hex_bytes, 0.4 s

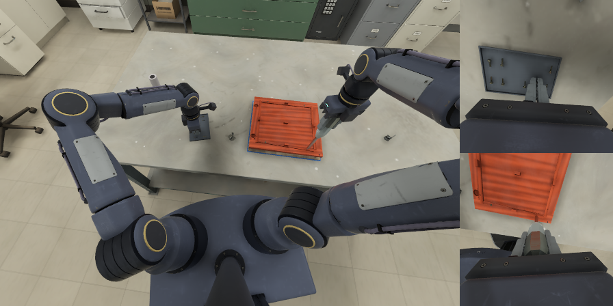R 326 479 348, -1 100 0, 99 1 14, 34. L -151 674 456, 0 100 0, 19 0 -98, 2. Base. Camera 689, 0 89 46, 100 0 0

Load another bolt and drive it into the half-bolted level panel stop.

82F811812800800800FD8800800800800800800FFF800800800
